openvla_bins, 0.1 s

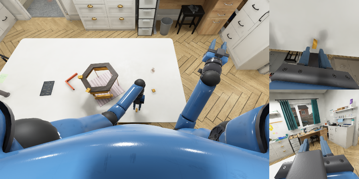R 439 -240 569, 42 -85 32, 91 38 -19, 40. L 19 148 869, -8 82 56, 99 13 -6, 31. Base. Head 0 64. Camera 901, 0 -44 -90

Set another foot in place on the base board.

128 128 128 128 128 128 110 128 130 133 128 128 128 85 128 128 128 128 128
